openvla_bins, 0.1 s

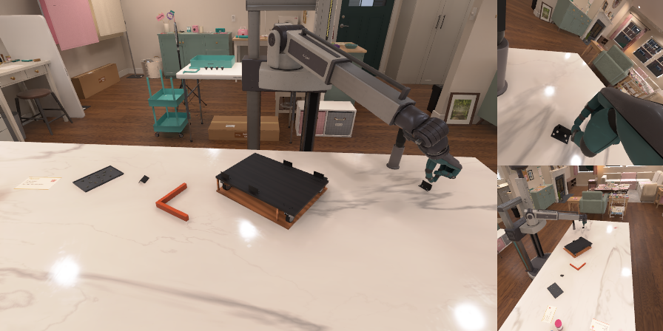R 642 51 943, 1 86 51, 97 -14 22, 0, tips 18 39 117, 18 54 119, 7 33 77, -9 29 69, -16 31 61. Base. Camera 573, -1 -86 -52

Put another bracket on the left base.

126 129 126 128 131 130 0 127 128 123 130 128 118 128 128 127 128 129 127 127 128 127 128 128 128
